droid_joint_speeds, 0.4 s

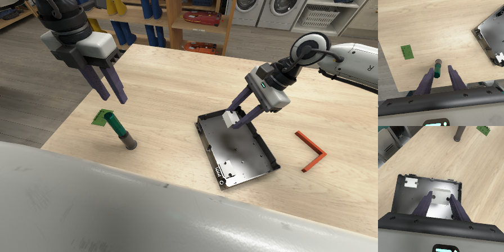R joints 88 35 -94 92 -72 71 -66, 460 -62 159, -13 38 -91, 87 48 8, 55. L joints 106 69 -90 121 -78 100 53, 370 299 263, 0 0 -100, 0 -100 0, 46. Torso joints 367. Base. Camera 138 17 562, 53 13 -84, 24 -97 0

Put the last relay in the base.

[0.06, -0.78, -0.30, -0.37, -0.45, 0.10, 0.49, 0.65, 0.00, 0.00, 0.00, 0.00, 0.00, 0.00, 0.00, 0.64, 0.000, 0.000, 0.000, 0.000]
